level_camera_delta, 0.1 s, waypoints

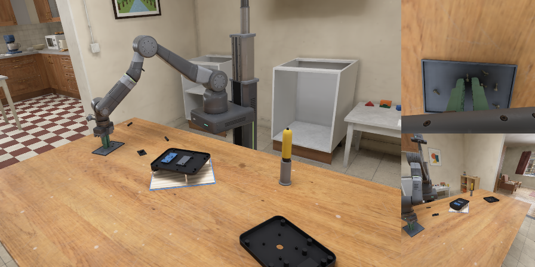R -549 614 1337, -8 100 3, 31 0 95, 11. Base. Camera 630, -3 40 92, 100 8 0

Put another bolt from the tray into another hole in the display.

R500501500501501501497 B500499500
